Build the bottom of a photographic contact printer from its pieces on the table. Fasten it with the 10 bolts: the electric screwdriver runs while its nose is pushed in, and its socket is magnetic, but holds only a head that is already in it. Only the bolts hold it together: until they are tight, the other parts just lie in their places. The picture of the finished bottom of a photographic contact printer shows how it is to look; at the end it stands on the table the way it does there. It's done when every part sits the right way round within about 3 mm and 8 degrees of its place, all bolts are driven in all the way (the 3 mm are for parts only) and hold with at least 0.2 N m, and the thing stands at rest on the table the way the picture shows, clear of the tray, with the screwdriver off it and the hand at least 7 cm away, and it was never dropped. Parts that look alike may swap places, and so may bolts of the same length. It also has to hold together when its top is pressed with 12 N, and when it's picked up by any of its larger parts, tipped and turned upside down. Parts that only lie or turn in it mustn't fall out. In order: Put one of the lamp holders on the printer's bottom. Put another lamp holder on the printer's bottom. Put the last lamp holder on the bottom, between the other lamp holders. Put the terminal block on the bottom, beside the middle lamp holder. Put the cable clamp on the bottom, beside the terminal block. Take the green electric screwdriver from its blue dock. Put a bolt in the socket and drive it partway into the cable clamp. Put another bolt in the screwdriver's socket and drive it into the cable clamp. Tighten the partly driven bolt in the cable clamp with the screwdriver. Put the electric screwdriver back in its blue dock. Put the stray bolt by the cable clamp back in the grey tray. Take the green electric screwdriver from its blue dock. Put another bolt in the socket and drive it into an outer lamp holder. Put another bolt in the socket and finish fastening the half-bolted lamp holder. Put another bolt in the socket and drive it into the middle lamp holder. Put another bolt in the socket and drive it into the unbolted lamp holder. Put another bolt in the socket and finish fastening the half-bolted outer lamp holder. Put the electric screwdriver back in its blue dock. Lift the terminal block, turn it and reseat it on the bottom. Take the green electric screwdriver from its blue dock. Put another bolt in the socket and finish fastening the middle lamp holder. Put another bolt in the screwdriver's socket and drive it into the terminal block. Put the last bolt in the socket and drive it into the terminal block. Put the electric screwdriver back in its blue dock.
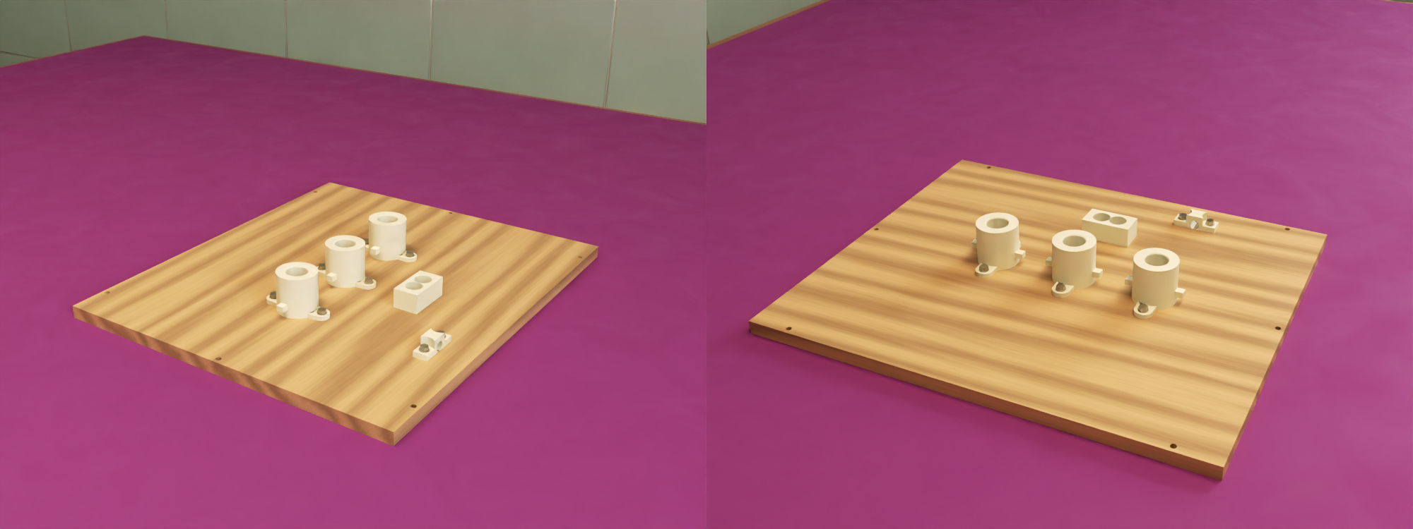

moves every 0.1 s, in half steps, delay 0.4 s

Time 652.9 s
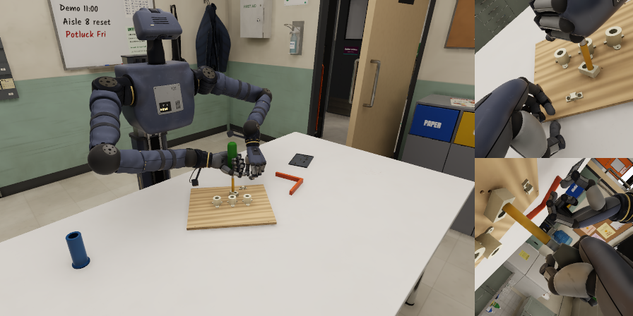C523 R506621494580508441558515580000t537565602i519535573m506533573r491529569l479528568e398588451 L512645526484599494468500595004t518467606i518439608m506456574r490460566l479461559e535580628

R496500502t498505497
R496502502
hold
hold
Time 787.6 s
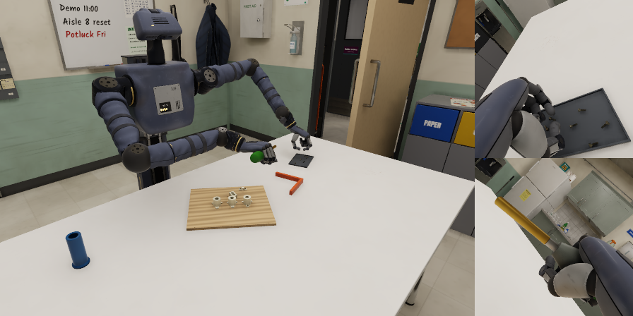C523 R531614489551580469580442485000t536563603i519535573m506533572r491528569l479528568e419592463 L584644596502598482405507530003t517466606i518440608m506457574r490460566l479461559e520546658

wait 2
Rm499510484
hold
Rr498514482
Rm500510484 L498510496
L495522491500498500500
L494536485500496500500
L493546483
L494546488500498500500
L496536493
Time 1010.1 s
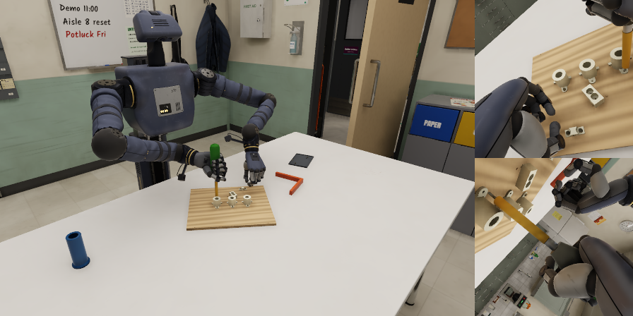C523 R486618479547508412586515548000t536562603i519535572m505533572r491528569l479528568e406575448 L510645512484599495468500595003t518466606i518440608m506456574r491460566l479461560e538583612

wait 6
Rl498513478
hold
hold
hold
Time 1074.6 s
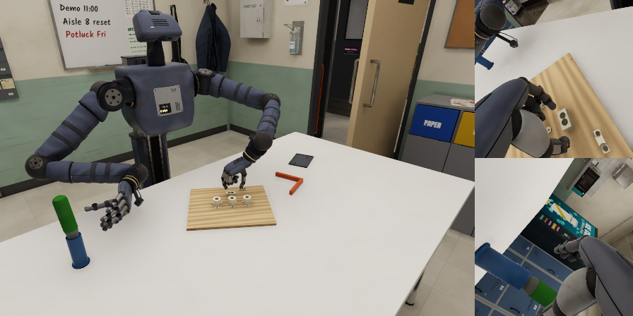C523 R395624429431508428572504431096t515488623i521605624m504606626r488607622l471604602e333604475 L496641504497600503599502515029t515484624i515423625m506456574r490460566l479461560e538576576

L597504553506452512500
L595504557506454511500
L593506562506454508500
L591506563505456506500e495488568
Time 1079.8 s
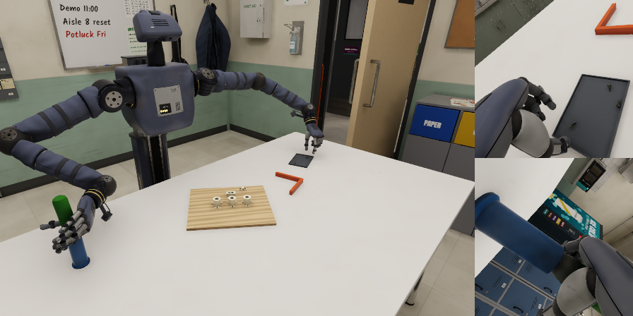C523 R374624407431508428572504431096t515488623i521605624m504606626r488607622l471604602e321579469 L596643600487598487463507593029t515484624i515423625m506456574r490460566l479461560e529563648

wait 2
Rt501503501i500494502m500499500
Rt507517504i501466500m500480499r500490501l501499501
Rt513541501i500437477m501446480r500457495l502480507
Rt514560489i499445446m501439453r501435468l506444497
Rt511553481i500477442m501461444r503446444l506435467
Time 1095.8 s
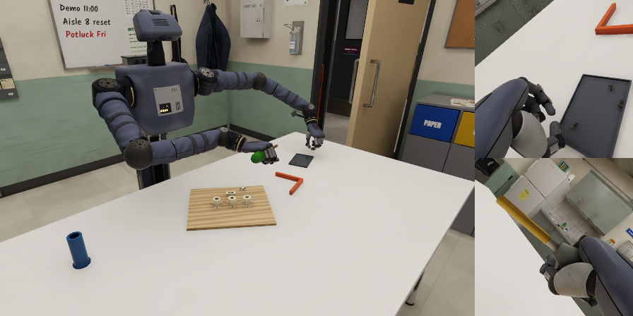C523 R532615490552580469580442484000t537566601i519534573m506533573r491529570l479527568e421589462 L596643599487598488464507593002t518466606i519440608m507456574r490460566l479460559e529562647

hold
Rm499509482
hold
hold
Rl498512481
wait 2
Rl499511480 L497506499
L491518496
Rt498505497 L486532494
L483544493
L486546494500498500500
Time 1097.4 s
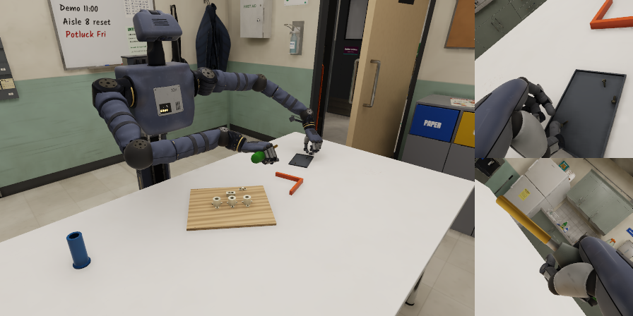C523 R532615490551580469580442483000t537565602i519534573m505533573r491529570l479528568e421589462 L594651598487598488464507593002t518466606i519440608m507456574r490460566l479460559e530564646

hold
Lt499501501
Rt497506497l500511480 Lt500500501
Lt500498500i500503499m500500499r500500499l500500499
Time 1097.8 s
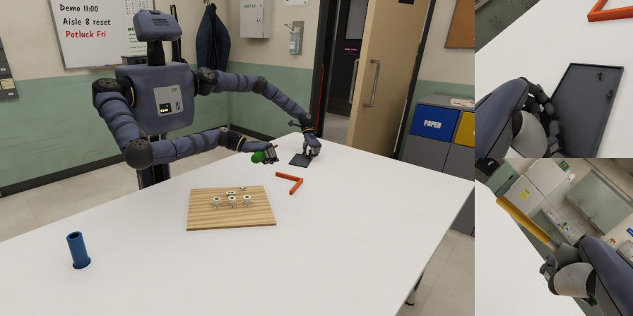C523 R532615490551580469580442483000t537565602i519534573m505533573r491529570l479528568e421589462 L593656598487598487463507593002t518465606i519440608m507456574r490460566l479460559e530567644

Lm500500497r500500497l500500497
Lt500498500i500502499
Rt497506497 L499502498m500500497r500500497l500500498
Ri502510484l499511479 Li500501500m500500497r500500497l500499498
Lt500499500m500500497l500499498
Lm500500497r500499498
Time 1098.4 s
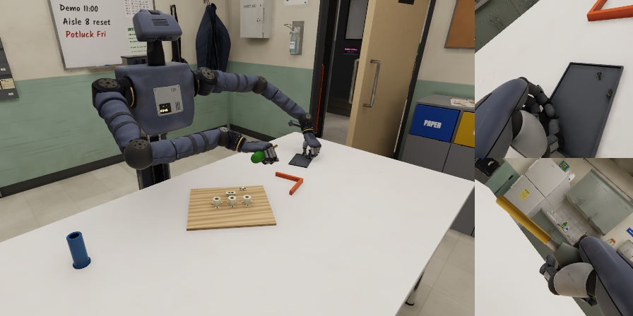C523 R532615490551580469580442483000t537565602i519534573m505533573r491529570l479528568e421589462 L593656598487598488463507593000t518463605i519443607m507456572r490460564l479460557e530567644

Rt497506496 Li500501500
Lt500499501
hold
Li500501500
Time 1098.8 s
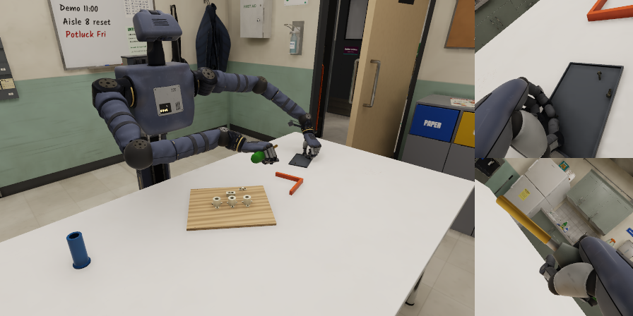C523 R532615490551580469580442483000t537565602i520534573m505533573r491529570l479528568e421589462 L593656598487598488463507593000t518462604i519444607m507456568r490460561l479460555e530567644

Rm500509482
Lr500499499
Ri501510484 Lt499499500
Li500501499
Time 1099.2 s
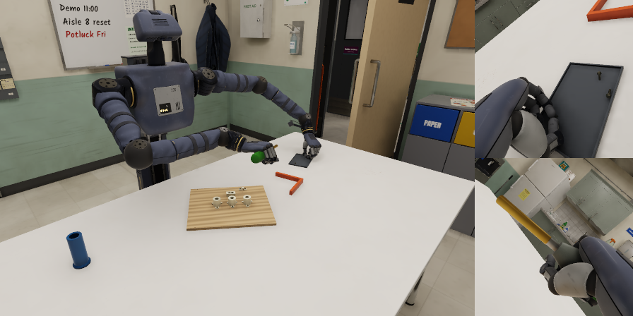C523 R532615490551580469580442483000t537565602i520534573m505533573r491529570l479528568e421589462 L593656598487598488463507593000t518461605i519444607m507456567r490459560l479459554e530567644

Lt500499500
hold
Li500501500l500500499
Le496508502
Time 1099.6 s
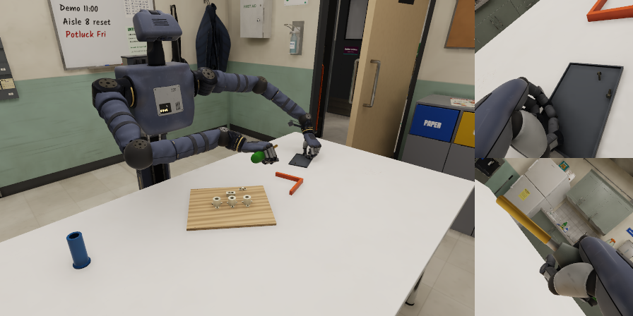C523 R532615490551580469580442483000t537565602i520534573m506533573r491529570l479528568e421589462 L593656598487598488463507593000t518461605i519445607m507456567r490458559l479459554e530567644

hold
Lt500499500
Rm499509482 Lt500500501
Rt498506497
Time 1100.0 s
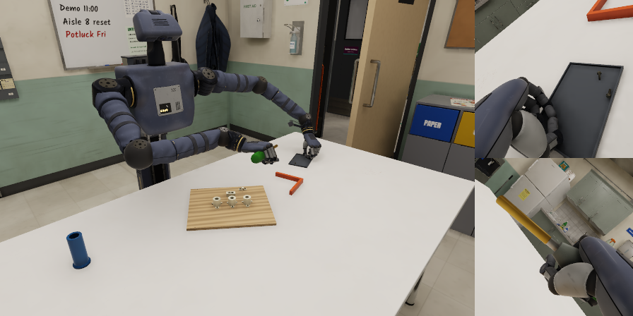C523 R532615490551580469580442483000t537565602i520534573m506533573r491529570l479528568e421589462 L593656598487598488463507593000t518460604i519446606m507456567r490458559l478459554e530567644

Li500501500
hold
hold
Lt500499500
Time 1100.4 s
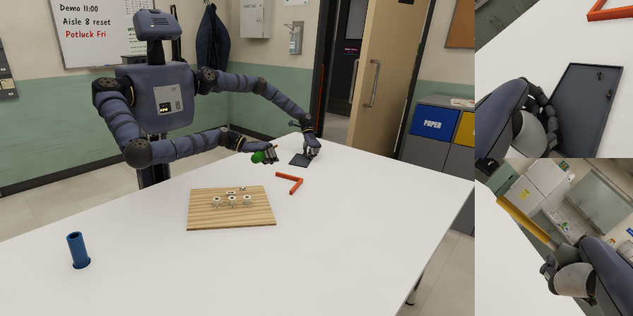C523 R532615490551580469580442483000t537565602i520534573m505533573r491529570l479528568e421588462 L593656598487598488463507593000t518459604i519446607m507456567r490458559l478459553e530568644

hold
hold
Rt497507496
L500500500
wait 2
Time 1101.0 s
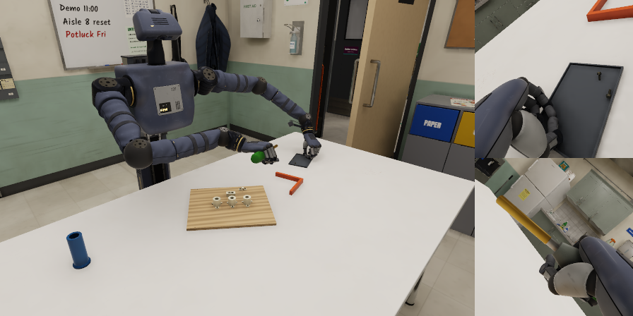C523 R532615490551580469580442483000t537565602i520534573m505533573r491529570l479528568e421588462 L593656598487598488463507593000t518459605i519446607m507456567r490458559l478459553e530568644

hold
hold
hold
Rr499510477
hold
hold
Rt497507495
hold
hold
Rt497506496
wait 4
Rt497505497 Li500502500
hold
hold
hold
Rt497505498r498510477 Lt500498500
hold
Rl499511480
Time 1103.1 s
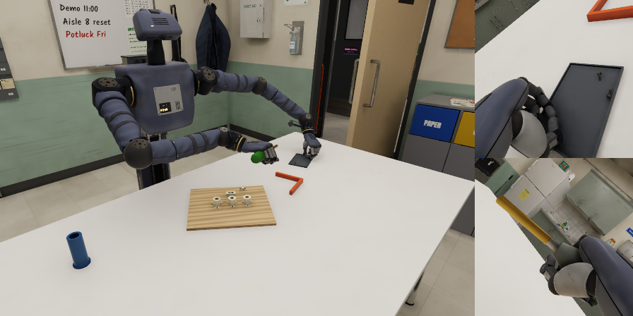C523 R532615490551580469580442483000t536566601i520534573m505533573r491529570l479528568e421588462 L593656598487598487463507593000t518459605i519446607m507456567r490458559l478459553e530568644

hold
L498500501t500498499
L498496501
Rr499510477 L498492501i501502499
L499484498498502501500
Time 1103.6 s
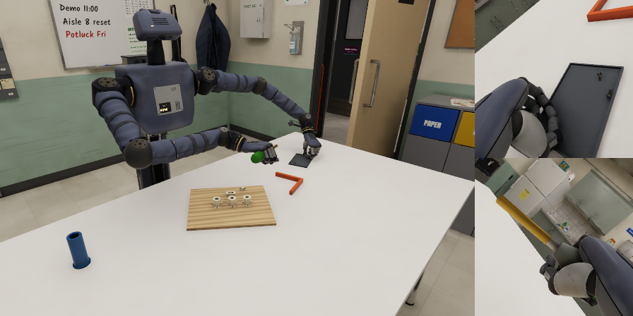C523 R532615490551580469580442483000t536565602i519534573m505533573r491529570l479528568e421588462 L593656598487598487463507593000t518459605i519446607m507456567r490458559l478459553e530568644

L496480493500510500500
Rt498506497m500509482 L493478486500518500500
L485482476500530500500
L482488464500542500500
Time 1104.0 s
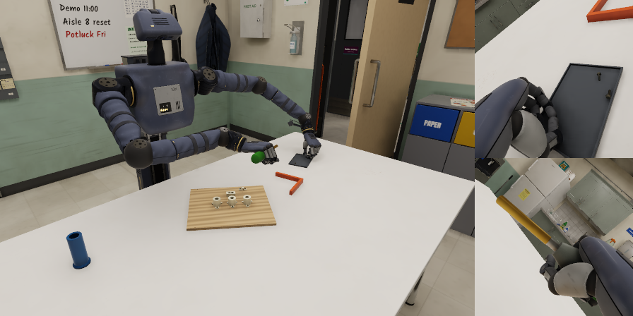C523 R532615490551580469580442483000t536565602i519534573m505533573r491529570l479528568e421588462 L593655598487598488463507593000t518459606i519446608m507456567r490458559l478459553e530567645

L478494457501552502500
Rt497506496 L477498456501560502500
L477502456500560500500
Rl499511479 L476504458500556500500
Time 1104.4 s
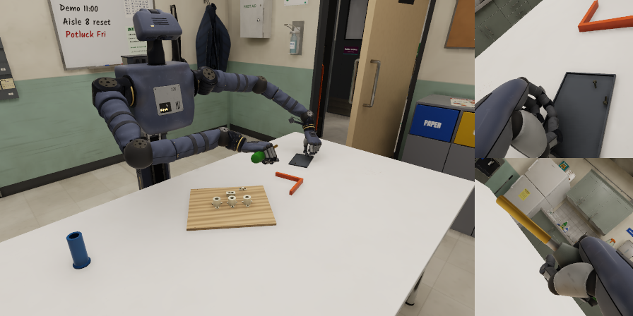C523 R532615490551580469580442483000t537565602i519534573m506533573r491529570l479528568e421588462 L591651595486598489475507597000t518459606i520446608m507456567r490458559l478459553e530567644

L477508465500548500500
L481512472500538500500i500502499
Rr499511477 L488514481500524500500
L494514489501512502500
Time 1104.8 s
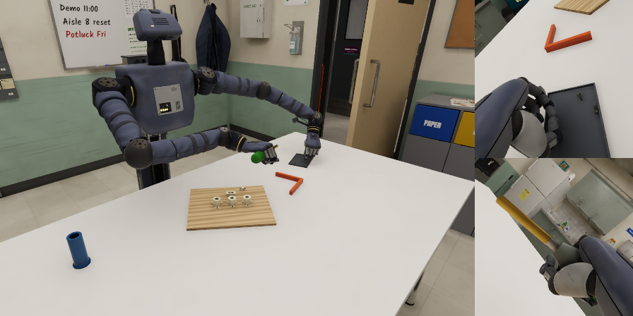C523 R532615490551580469580442483000t537565602i519534573m506533573r491529570l479528568e421588462 L586651586482598496516507598000t518459606i520446608m507456567r490458559l478459553e535573633

L496514497
Rm499509482 L497510499
L500506500
hold
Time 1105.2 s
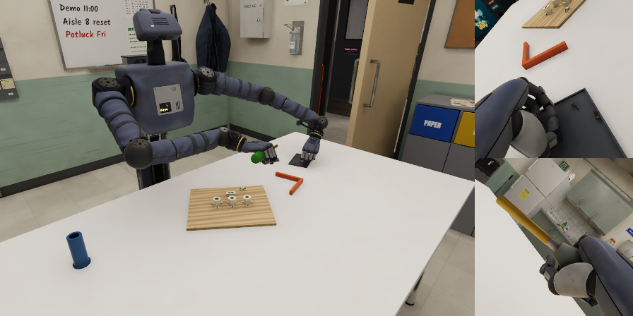C523 R532615490551580469580442483000t537565602i519534573m506533573r491529570l479527568e421588462 L583653580482598501543507590000t518459606i519446608m507456567r490458559l478459553e538577622

Lt500499500i500501500
Lt500501500i500499500
Lt500502500i500498500
Lt500503500i500497500
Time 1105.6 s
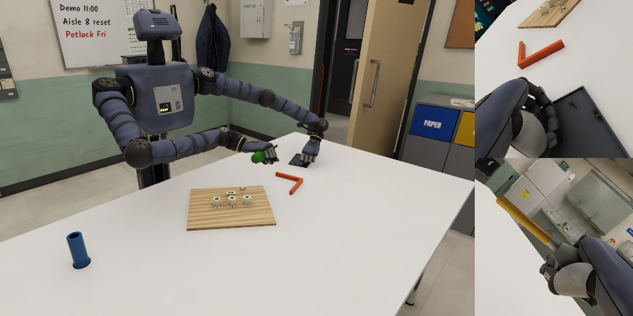C523 R532615490551580469580442483000t537565602i519534573m505533573r491529570l479527568e421588462 L582656580481598502545507589000t518459606i519446608m507456567r490458559l478459553e538579619

Lt500505500i499495500m500500503r500500502l500500502
Lt500505500m500500505
Lt500504501m500500506
Lr500500502l500500502
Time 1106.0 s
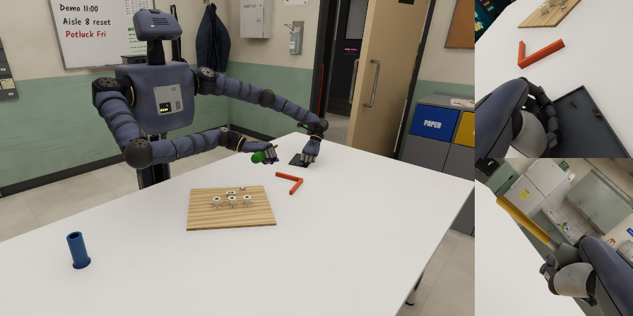C523 R532615490551580469580442483000t537565602i519534573m505533573r491529570l479527568e421588462 L582656580481598502545507589000t518460606i519445608m507456567r490458559l478459553e538579619

hold
Lr500500502
Lr500500502l500500502
Lr500502503l501501502
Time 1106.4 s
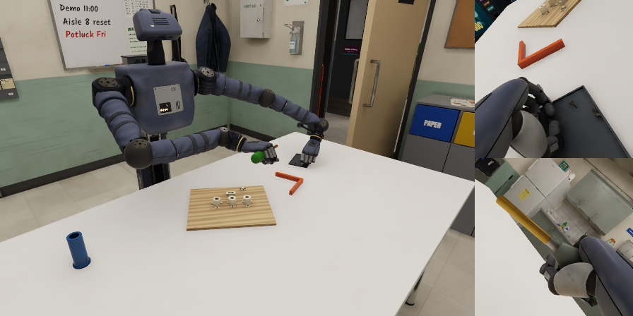C523 R532615490551580469580442483000t537565602i519534573m505533573r491529570l479527568e421588462 L582656580481598502545507589002t518465606i518440608m507457572r490458561l478459555e538579619

hold
Rt497506496
Lt500501500
hold
hold
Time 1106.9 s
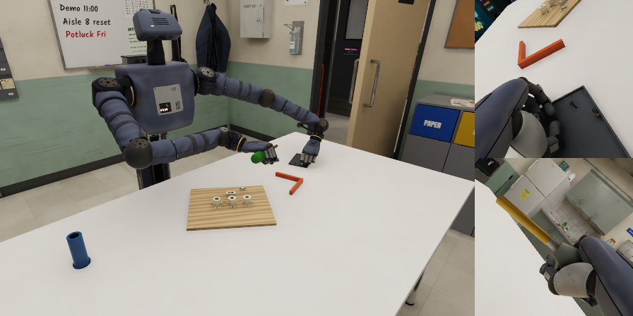C523 R532615490551580469580442483000t537565602i519534573m505533573r491529570l479527568e421588462 L582655580481598502545507589002t518466606i518440608m507456573r490459565l479460558e538579619

hold
Rt497506497l500512479 L498496501
L498492501499500498500t500501501
L498482501499498498500l500500501
L498466501500490500500m499500501e500470538
Rl499511479 L499448503500480500500t500499500
L498434505500468500500m500500501
L498422505497456499500
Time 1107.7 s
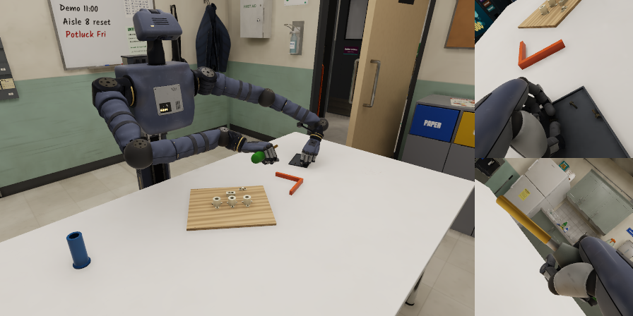C523 R532615490551580469580442483000t537565602i519534573m505533573r491529570l479528568e421588462 L582655580482598502545507589003t518467606i518440608m507456573r490460566l479460559e538579620

Rm500509482 L498414505497444499500
L497412506500438500500
Rt498506497 L497420506500434500500
L498438505498434501500
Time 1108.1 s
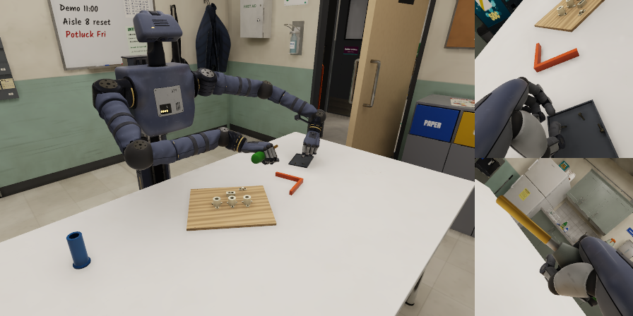C523 R533615490551580469580442483000t537565602i519534573m505533573r491529570l479528568e421589462 L582643580482598499528506596003t518466607i518440608m506457574r490460566l479460560e536571632

L499454507498434501500
L497470508498436501500
Rl499511480 L497486508500436500500
L497496506500440500500
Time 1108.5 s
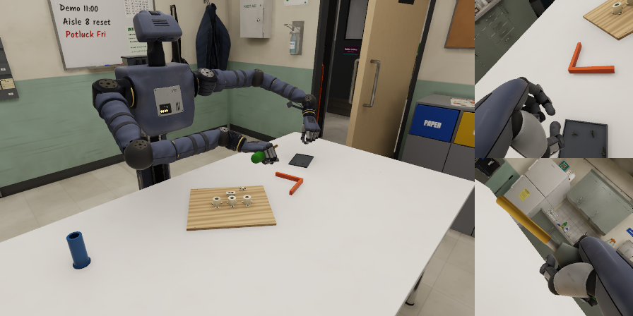C523 R532615490551580469580442483000t537565602i519534573m506533573r491529570l479528568e421589462 L582626581485599491482506598003t518466607i518440608m506457574r490460566l479460560e527559650

L496498502497446499500
Rm499509482 L496498502498452501500
L496500502498456501500
Rt497506496 L496506502500456500500
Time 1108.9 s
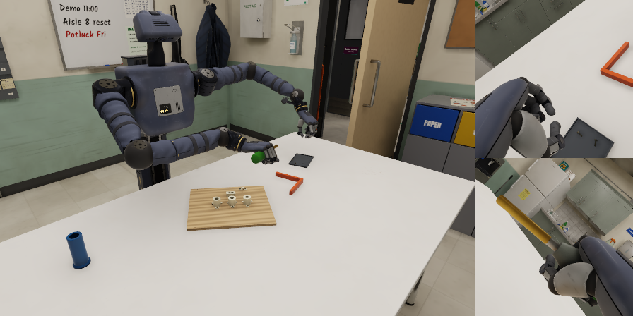C523 R532615490551580469580442483000t537565602i519534573m506533573r491529570l479528568e421589462 L582621583491599485440506579003t518466607i518440608m506457574r490460566l479460560e519550659

L496512502500456500500
L497518504500454500500
L497530504500446500500
L497546504500438500500
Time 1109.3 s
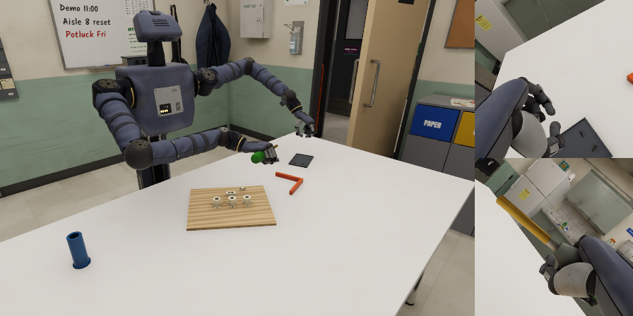C523 R532615490551580469580442483000t537565602i519534573m505533573r491529570l479528568e421589462 L582621583497598482416507554003t518466607i518440608m506457574r490460566l479460560e516544661

L497558504500434500500
L497562504499436498500
L496558502499442498500
L495550503500452500500
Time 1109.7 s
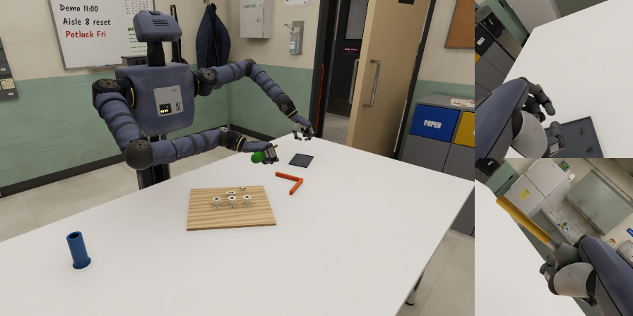C523 R532615490551580469580442483000t537565602i519534573m505533573r491529570l479528568e421589462 L581626584503598482402507520003t518466607i518440608m506457574r490460566l479460560e517546661

L497536504503466501500
L497522504503480501500
L498510501500490500500
hold
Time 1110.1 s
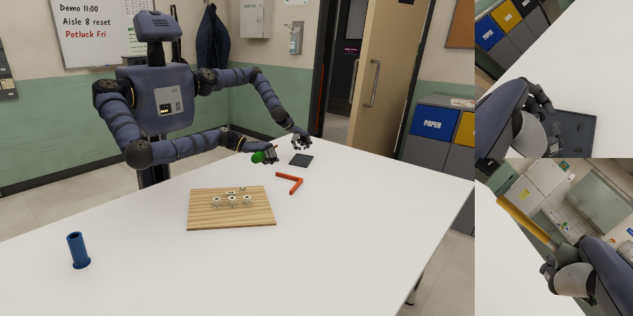C523 R532615490551580469580442483000t537565602i519534573m505533573r491529570l479528568e421589462 L581639584511598484403507477003t518466607i518440608m506457574r490460566l479460560e524556654

hold
hold
hold
hold
